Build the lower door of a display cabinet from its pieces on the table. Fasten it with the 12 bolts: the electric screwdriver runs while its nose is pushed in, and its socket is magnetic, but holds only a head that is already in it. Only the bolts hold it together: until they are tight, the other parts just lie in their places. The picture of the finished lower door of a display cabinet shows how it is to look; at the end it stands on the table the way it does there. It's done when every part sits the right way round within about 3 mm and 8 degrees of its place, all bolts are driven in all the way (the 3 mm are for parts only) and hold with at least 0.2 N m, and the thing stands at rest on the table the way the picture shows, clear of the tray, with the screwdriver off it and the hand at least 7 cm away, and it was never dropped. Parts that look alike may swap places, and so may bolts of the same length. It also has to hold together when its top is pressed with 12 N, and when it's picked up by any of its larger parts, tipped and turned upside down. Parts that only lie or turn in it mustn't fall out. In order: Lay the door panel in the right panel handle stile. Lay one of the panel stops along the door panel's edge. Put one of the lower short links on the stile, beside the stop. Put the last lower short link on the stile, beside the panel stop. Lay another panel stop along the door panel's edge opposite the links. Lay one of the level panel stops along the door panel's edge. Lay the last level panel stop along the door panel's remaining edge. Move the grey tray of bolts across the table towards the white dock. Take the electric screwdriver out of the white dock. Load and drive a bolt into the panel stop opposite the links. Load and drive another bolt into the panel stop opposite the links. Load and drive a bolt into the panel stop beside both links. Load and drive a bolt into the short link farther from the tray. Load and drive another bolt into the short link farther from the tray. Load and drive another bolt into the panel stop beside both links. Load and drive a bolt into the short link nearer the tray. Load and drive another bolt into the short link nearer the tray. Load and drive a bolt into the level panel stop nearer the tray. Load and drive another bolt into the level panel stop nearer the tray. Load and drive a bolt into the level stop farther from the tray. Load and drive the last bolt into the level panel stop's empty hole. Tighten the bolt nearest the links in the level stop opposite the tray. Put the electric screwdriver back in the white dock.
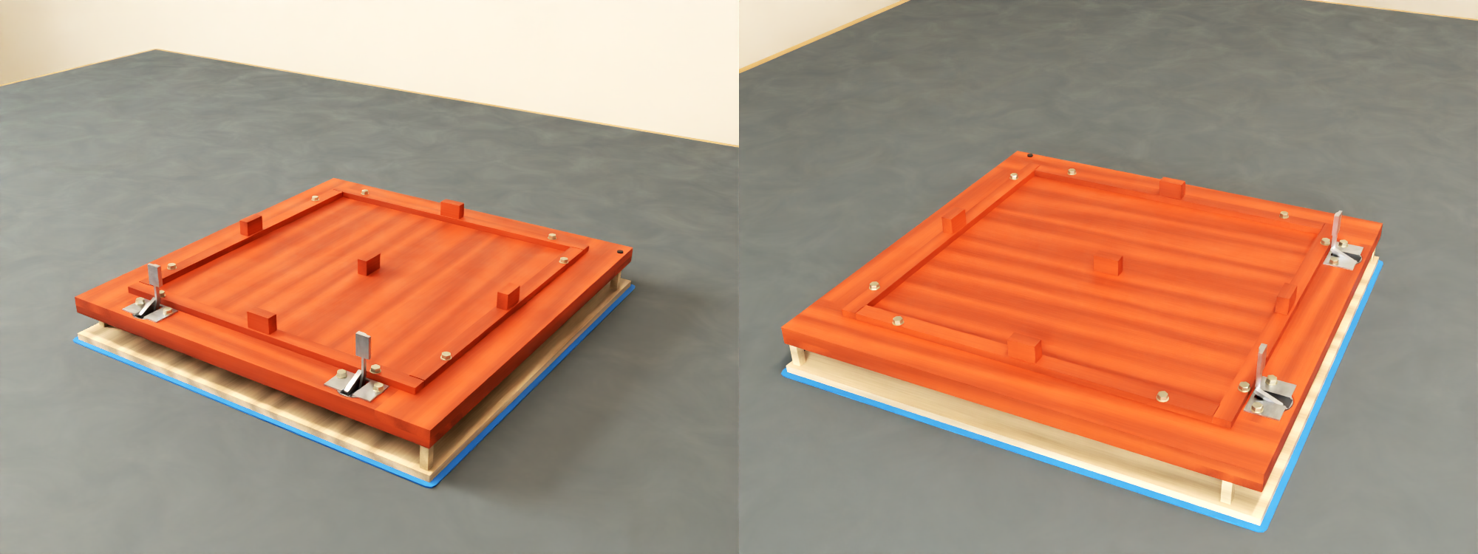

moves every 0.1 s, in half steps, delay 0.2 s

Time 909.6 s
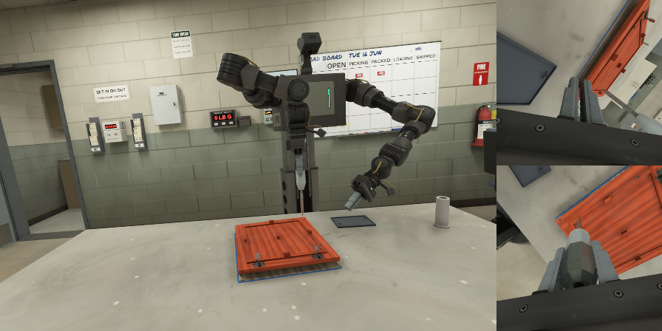C510 R545549465500600500473500404034e491452467 L591589466430567475453431444005e688510508

L531506519570426489500
L530504517566422489500e485490487
L531506519562418486500
L533504518557414484500
L534504519551412482500
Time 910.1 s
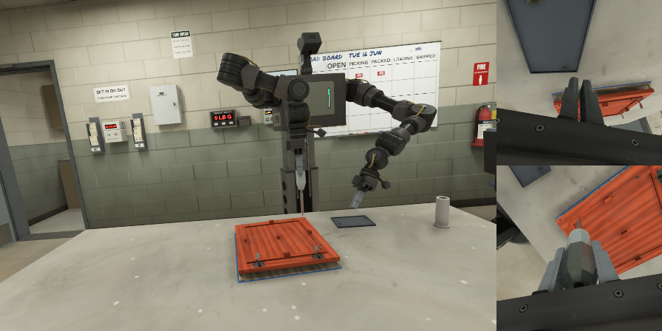C510 R546549465500600500473500404034e491452467 L598590471449584482499478402005e687509507

L534504519546410480500
L531502519541408478500e457498480
L529504519536406478500
L527504520531406476500e451488477
L526506518525412477500e450468469
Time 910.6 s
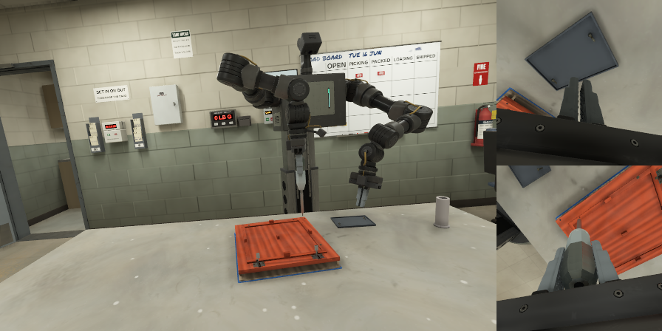C510 R546549465500600500473500404034e491452467 L607591475476597490571511431005e680509504

L525512515518422478500e453470471
L521522512513438481500e460484481
L513528509509458487500e466496489
L509526505505476491500
L504524505503488496500
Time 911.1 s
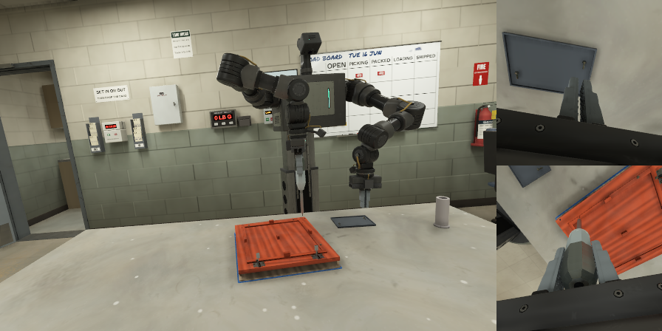C510 R545549464500600500473500404034e491452467 L613595479499600499600501495005e668504498

L501516502
L500508500
hold
hold
hold
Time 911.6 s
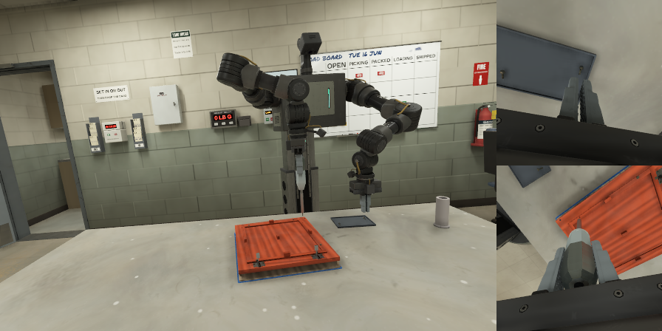C510 R545549464500600500473500404034e491452467 L614599480500600500600500501005e666506498

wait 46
R498500501 L501502502500500500504
R498506501e504500498 L503510505500500500504
R500516500 L502518510500500500497
R502524499 L502526514498500501497
R501526502 L503530516
R500518500 L502524510500500500500
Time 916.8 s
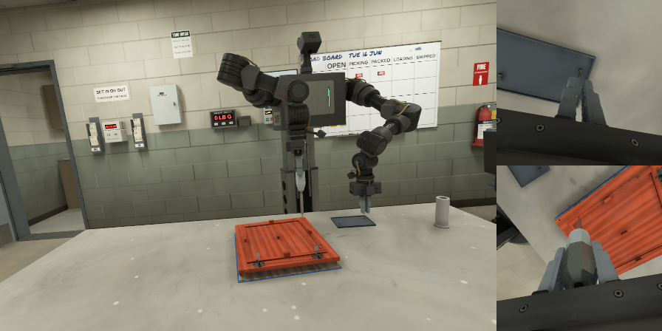C510 R545551464500600500473500404034e492454467 L614602481500600500600500500000e666508500

R499510503 L500516504500500500497
hold
L501502502
hold
R502498499 L500504500
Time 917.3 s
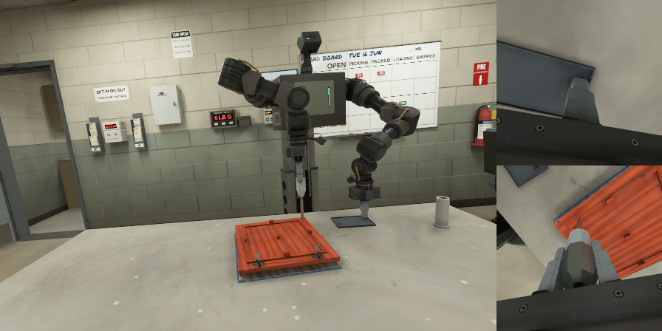C510 R545555464500600500473500404034e492456466 L614606483500600500600500501000e666510501

L496504500
L491504500
L487502500
L486502498
L489504501
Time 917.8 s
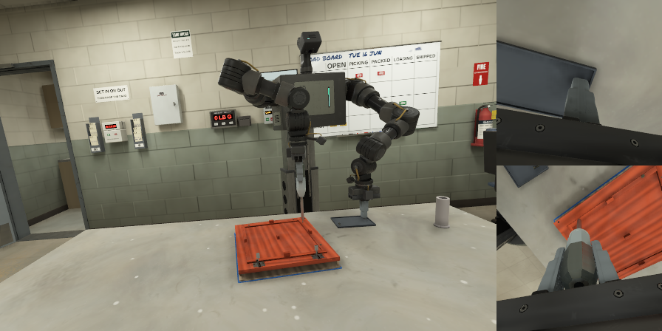C510 R545555464500600499473500404034e492456466 L613606482500600500600500501000e664511501

L494502501
L499500503
L502492499500502500514
L506480493500504500508
L506468488500506500500
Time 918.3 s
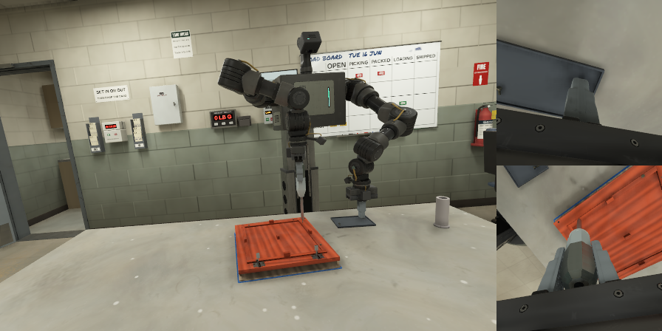C510 R545555464500600500473500404034e492456466 L611606482500600500600500501000e663511501

L506468488500508500496
L505476491500508500500
L505488496
L501494497500502500500
L500498500
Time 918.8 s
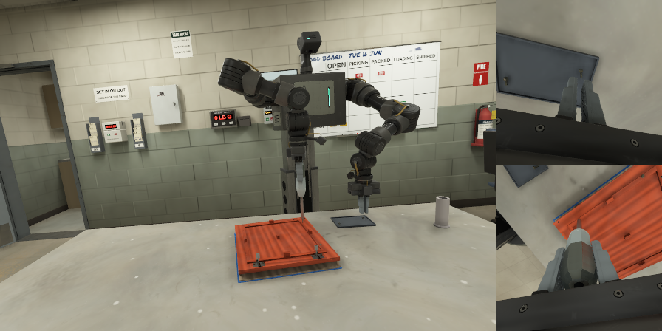C510 R545555464500600500473500404034e492456466 L612600480500600500600500495008e665507499

hold
hold
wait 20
R500498500
R500500500
R500502500
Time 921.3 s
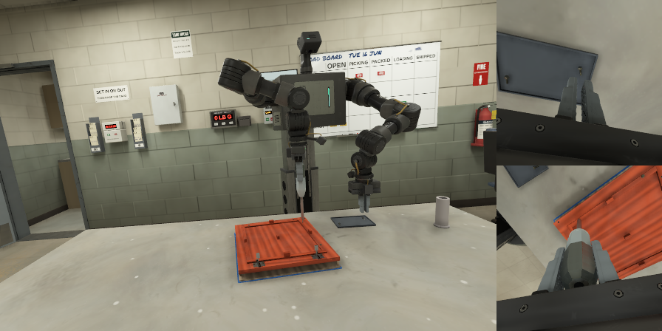C510 R545555464500600500473500404034e492456466 L613599480500600500600500494008e665506498

hold
R501502502
R500498500
hold
R500498500
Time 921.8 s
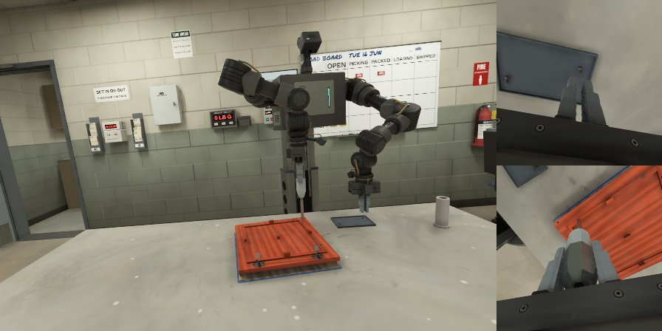C510 R545556464500600499473499404034e492457466 L613599480500600500600500494008e665506498

hold
hold
hold
hold
hold
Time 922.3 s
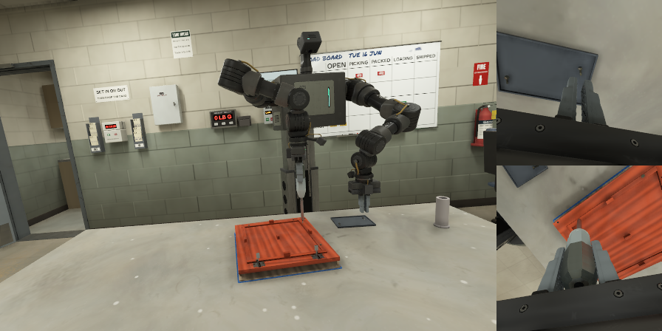C510 R545556464500600500473500404034e492457466 L613599480500600500600500494008e665506498

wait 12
R501500502
hold
hold
hold
hold
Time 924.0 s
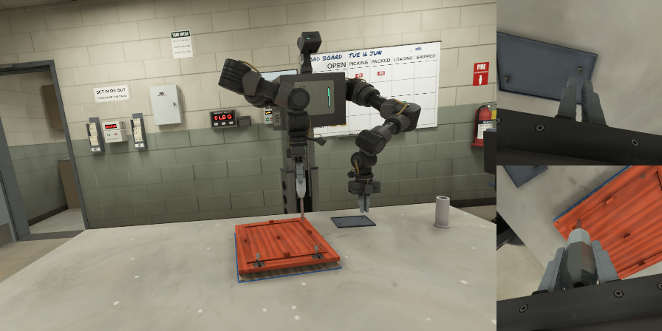C510 R545556464500600499473499404034e492457466 L613599480500600500600500494008e665506498

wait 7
R502496499
R502494499
hold
R500494500
hold
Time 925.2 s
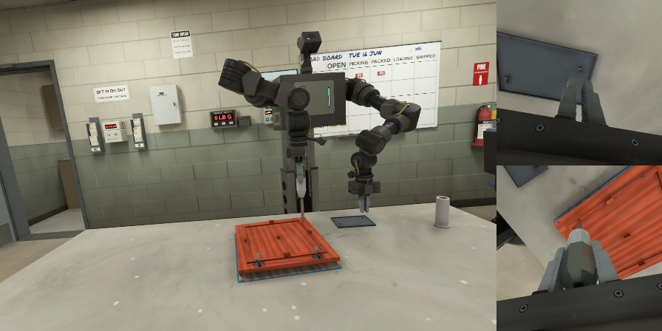C510 R545556464500600500473500404034e492457466 L613599480500600500600500494008e665506498

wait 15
R501498502
hold
R501500502
hold
R499500503
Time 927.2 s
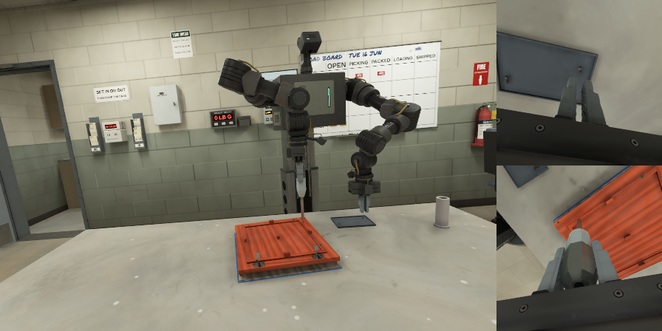C510 R545556464500600500473500404034e492457466 L613599480500600500600500494008e665506498

R499500503
R499502503
hold
R500502500
hold
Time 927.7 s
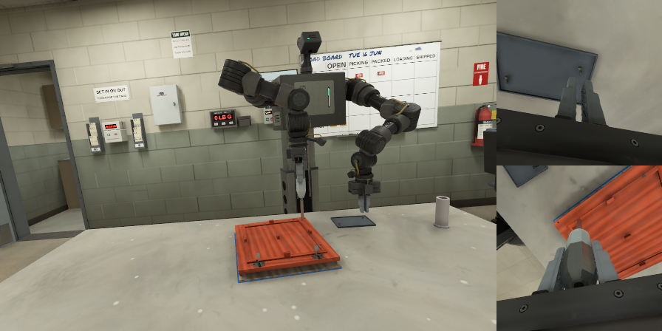C510 R545556464500600499473499404034e492458466 L613599480500600500600500494008e665506498

R502502499
R503502501
R501502502
R500500500
R500498500
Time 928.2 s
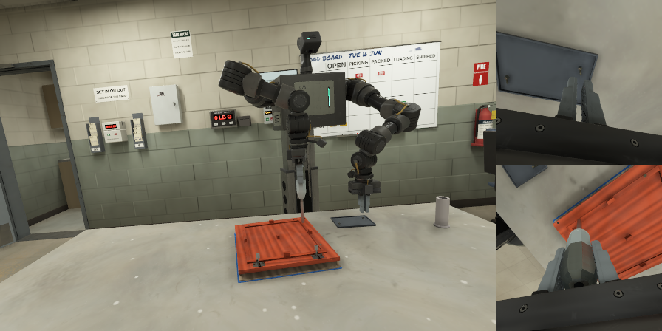C510 R545558464500600500473500404034e493458466 L613599480500600500600500494008e665506498

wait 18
R500496500
R501494502
R501492502
hold
hold
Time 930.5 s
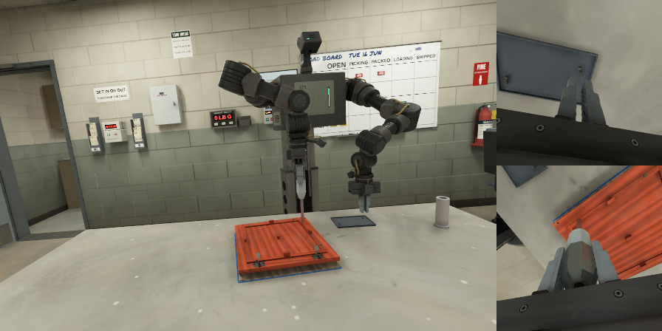C510 R545557464500600499473500404034e492458466 L613599480500600500600500494008e665506498

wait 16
R502498499
hold
R503500501
R503500501
R501502502
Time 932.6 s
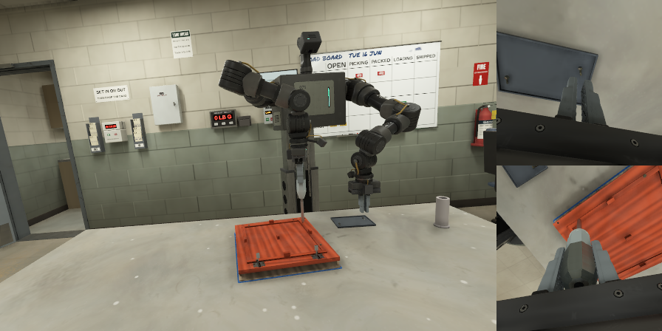C510 R545557464500600500473500404034e493458466 L613599480500600500600500494008e665506498

R500502500
R500498500
hold
hold
hold
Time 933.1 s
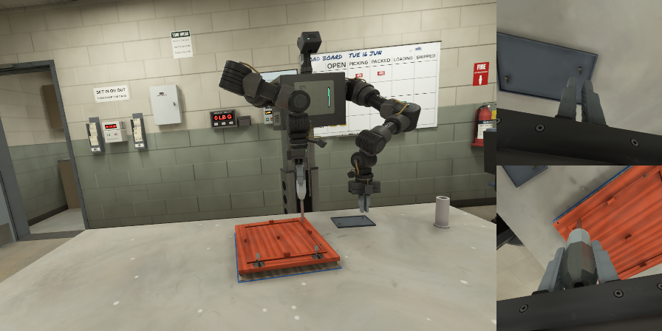C510 R545558464500600500473500404034e493458466 L613599480500600500600500494008e665506498

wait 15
R501496502
R503494501
R502492499
hold
R501496502499500498500
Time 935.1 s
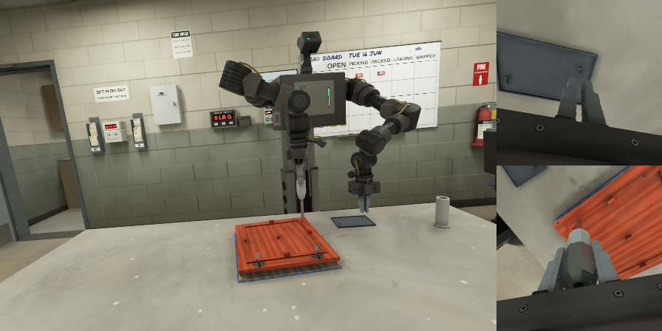C510 R545557464500600500473500404034e493458466 L613599480500600500600500494008e665506498

hold
hold
hold
hold
R502496499
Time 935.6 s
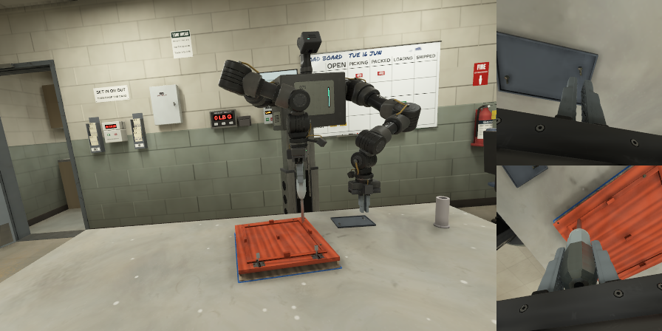C510 R545557464500600499473499404034e493458466 L613599480500600500600500494008e665506498

hold
hold
hold
hold
hold
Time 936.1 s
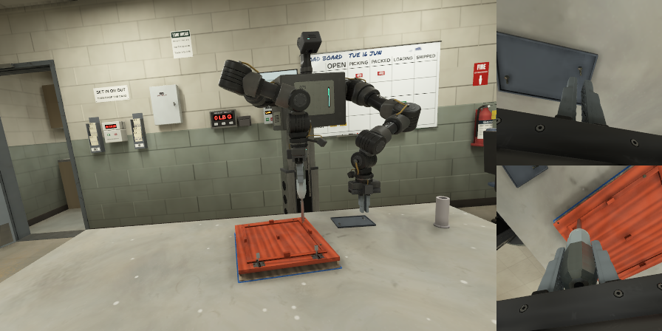C510 R546557464500600500473500404034e493458466 L613599480500600500600500494008e665506498

hold
hold
hold
hold
hold
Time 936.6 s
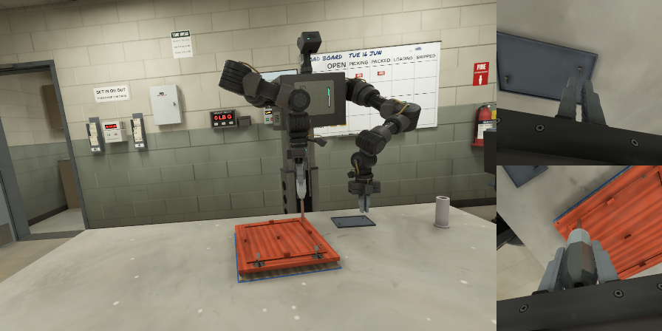C510 R546557464500600500473500404034e493458466 L613599480500600500600500494008e665506498

hold
hold
hold
R503498501
R503500501
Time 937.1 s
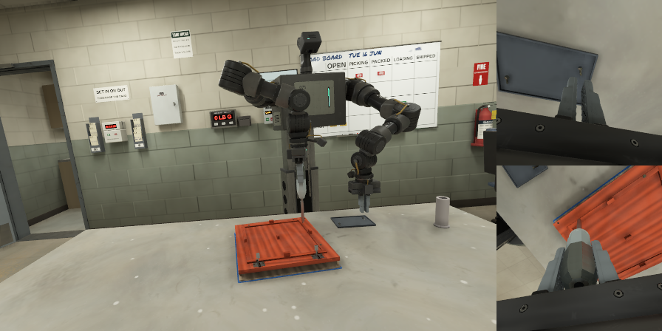C510 R546557464500600500473500404034e493458466 L613599480500600500600500494008e665506498

R502502499
R500502500
R500502500
R500498500
hold
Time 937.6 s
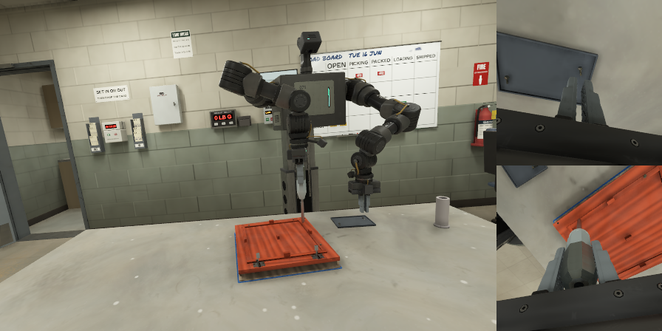C510 R546558464500600500473500404034e493459466 L613599480500600500600500494008e665506498

hold
R503496501
hold
hold
hold
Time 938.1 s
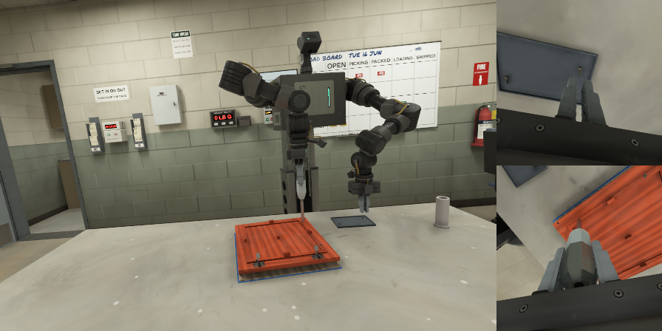C510 R546558464500600500473500404034e493459466 L613599480500600500600500494008e665506498

hold
hold
hold
hold
hold
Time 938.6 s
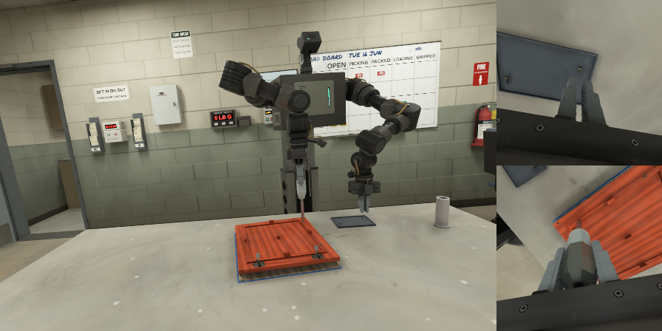C510 R546557464500600500473500404034e493458466 L613599480500600500600500494008e665506498

hold
hold
hold
hold
hold
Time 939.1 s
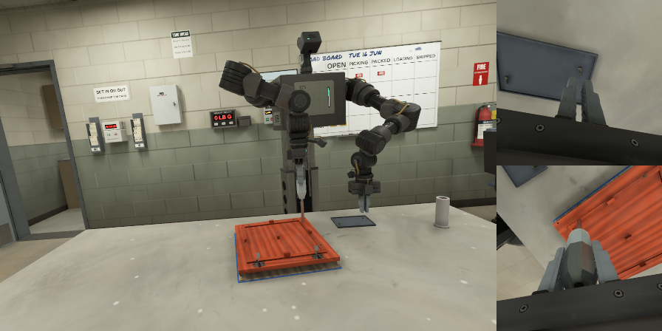C510 R546557464500600500473500404034e493458466 L613599480500600500600500494008e665506498

hold
hold
hold
hold
hold
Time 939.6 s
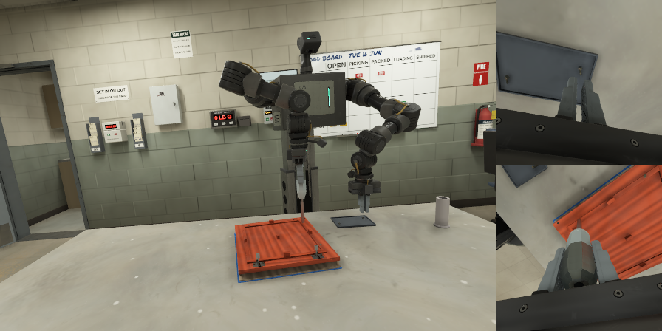C510 R546557464500600500473500404034e493458466 L613599480500600500600500494008e665506498

hold
hold
hold
hold
hold
hold
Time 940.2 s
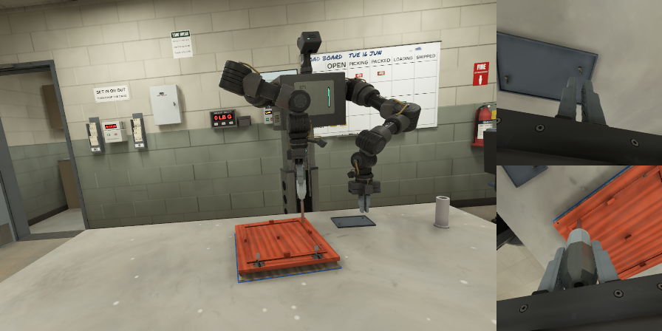C510 R546557464500600500473500404034e493458466 L613599480500600500600500494008e665506498

hold
hold
hold
hold
hold
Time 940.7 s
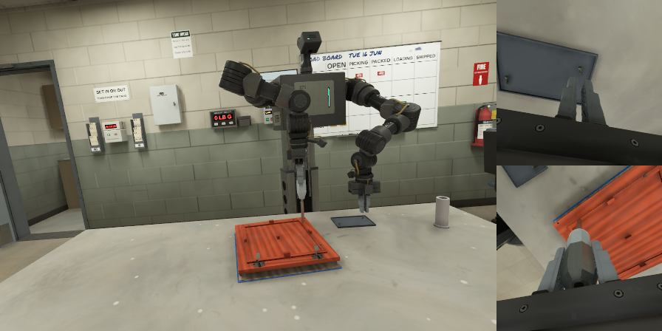C510 R546557464500600500473500404034e493458466 L613599480500600500600500494008e665506498

hold
hold
hold
hold
hold
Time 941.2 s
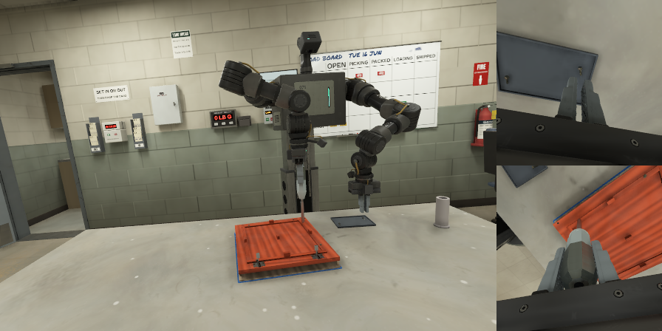C510 R546557464500600500473500404034e493458466 L613599480500600500600500494008e665506498

hold
hold
hold
hold
hold
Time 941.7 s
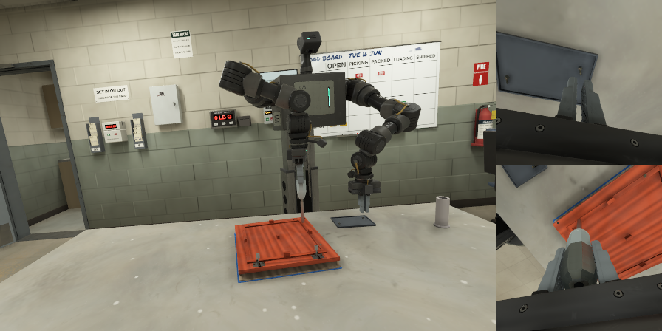C510 R546557464500600500473500404034e493458466 L613599480500600500600500494008e665506498

hold
hold
hold
hold
hold
R500502500 L500506500
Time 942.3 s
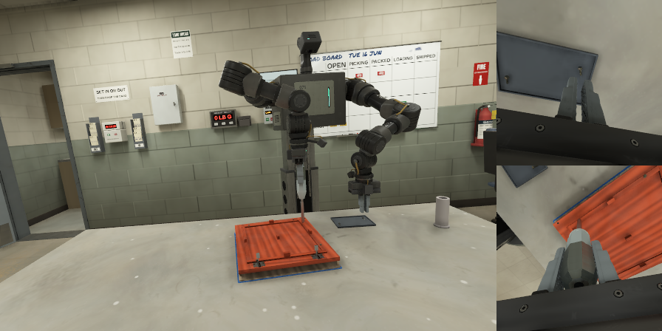C510 R546557464500600500473500404034e493458466 L613599480500600500600500494008e665506498

R500504500 L501514502500498500500
R500506500 L501526502
R502508499 L502532499500496500500
L500532500
R502506499 L500526500
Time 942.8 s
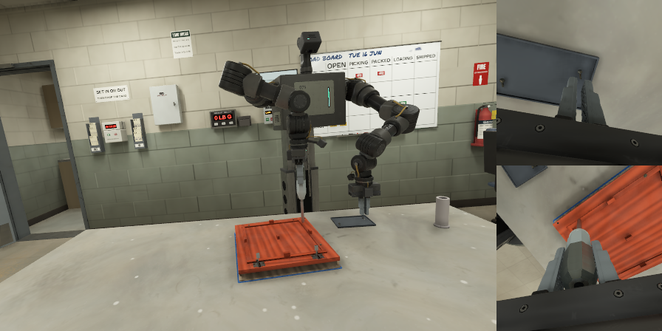C510 R545558464500600500473500404034e493459466 L613604480500600500600500496008e664509500

L500518500
L500510500
hold
L500508500500500500497
hold
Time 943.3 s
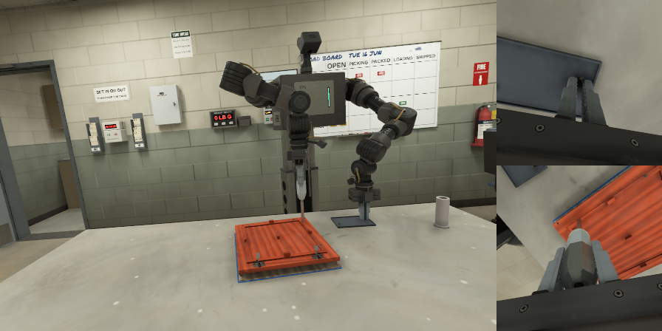C510 R546558464500600499473499404034e493459466 L613607480500600500600500496008e663511501

R502506499
hold
hold
L498510501501500502497
hold
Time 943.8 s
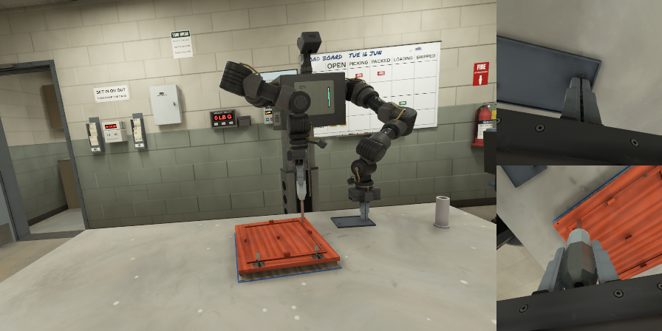C510 R546558464500600499473499404034e493459466 L613607480500600499600500496001e663511500

hold
hold
L504504503
R500506500 L504494503
R500506500 L503480501500504500500
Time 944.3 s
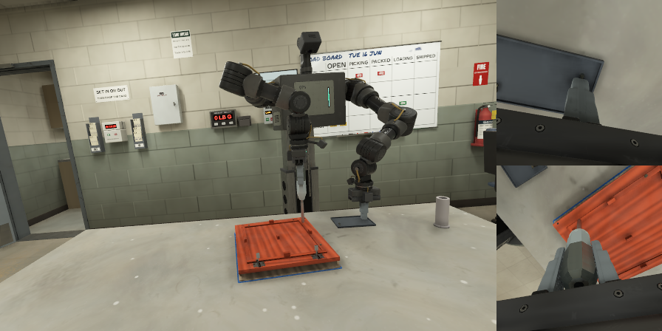C510 R546558464500600500473499404034e493459466 L612607480499600500600501496000e663511500

L497468499497510504500
L492464493494524507500
R498506501 L486466489493542512500
R500506500 L474474483488562517500e530472493
L469484481483578521500
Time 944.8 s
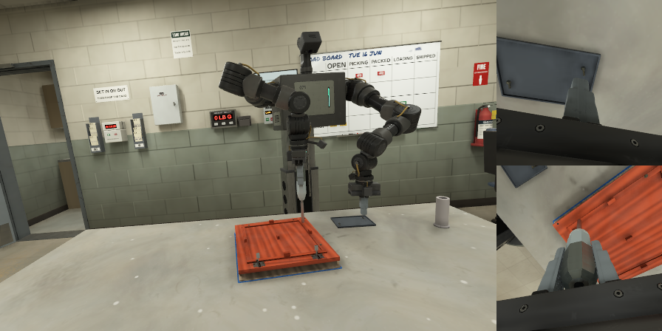C510 R546559464500600499473500404034e493460466 L611600479496600497599504484000e666508500

R500506500 L465490481475588523500
L464492480469592524500e535484503
L462492480465596523500
R500506500 L462490480459594522500
L464490480454590520500
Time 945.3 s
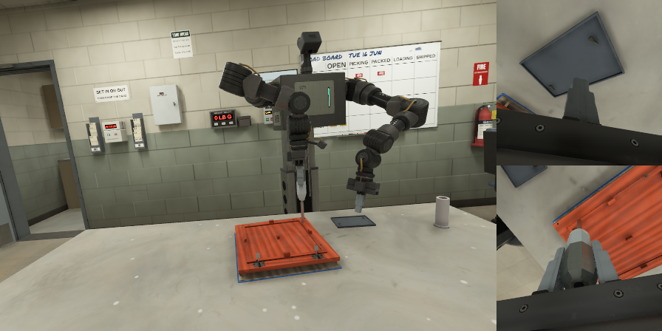C510 R546559464500600500473500404034e493460466 L603597474472595489560508421000e674503499

L464490480449588518500e519494502
L464490480443584516500
L464490480437582517500
R500506500 L464490480432578515500e503504505
L465490481428576512500
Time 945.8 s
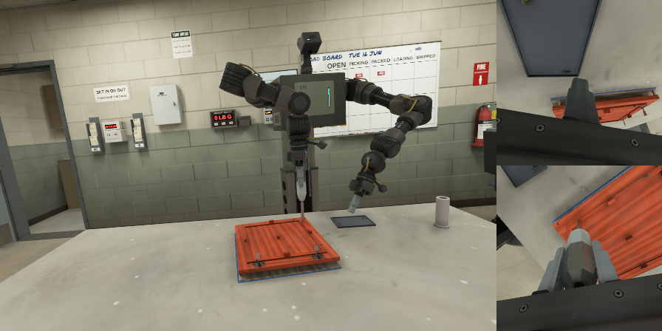C510 R546559464500600500473500404034e493460466 L593594469447582481487470406000e679501500

L465488481425570509500e499524512
L465490481420566509500
L466490481418562508500e496544520
R500506500 L466490481413558508500e491548522
L466490481410552507500
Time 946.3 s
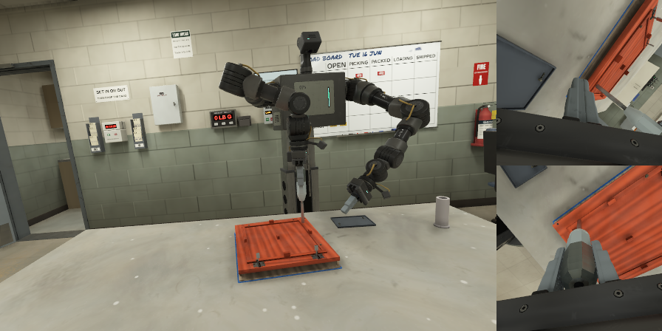C510 R546559464500600500473500404034e493460466 L583591464424559474445420477000e678507502

L465490481408546506500e475548523
R500506500 L465488481405540505500
R500508500 L466490481402536504500
L466486481402530502500e450552526
R500508500 L469488481403524502500
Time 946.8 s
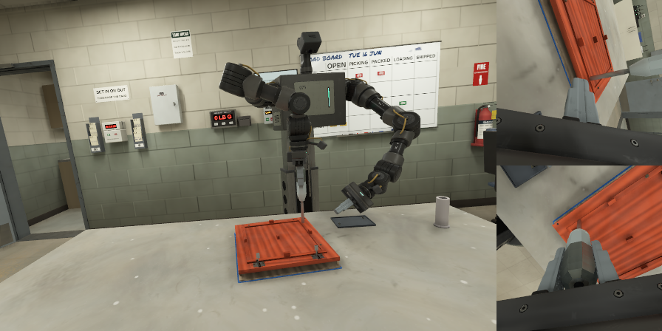C510 R546559464500600500473500404034e493460466 L575588459411535470454431556000e673517506

L475490485415516503500
L480490490428512503500
L485492492448508502500
L488496494467504500500
L495498498485500501500
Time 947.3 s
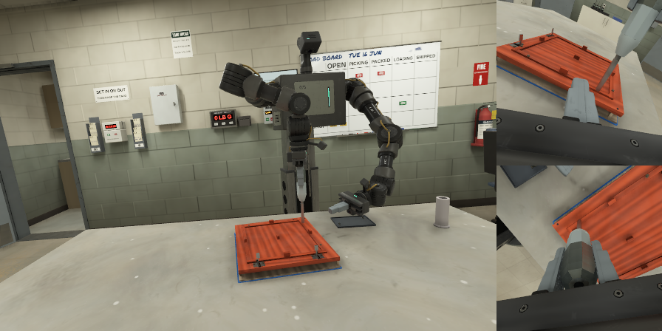C510 R546560464500600500473500404034e493460466 L568585456405509470470494595000e656530514

L499500498
hold
L499500498500500500500
hold
hold
L502502499
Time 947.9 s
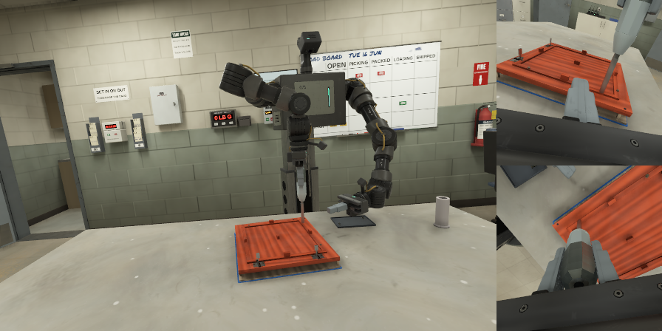C510 R546560464500600500473500404034e493460466 L567585455405507470470501595000e654532515

hold
hold
L500500500
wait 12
R500502500
R500496500
R502486499
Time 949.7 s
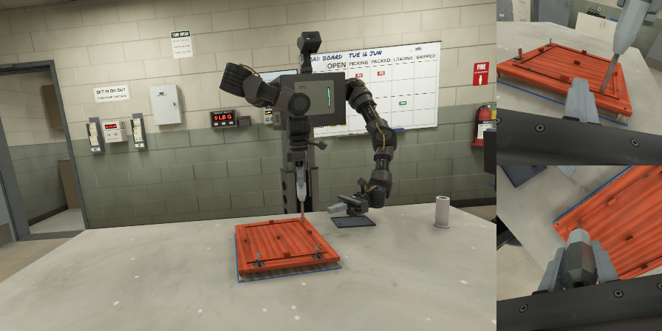C510 R546560464500600500473500404034e493460466 L568585455405507470470501595000e654532515

R502474499
R502454499
R500446500
R501450488
R503458470
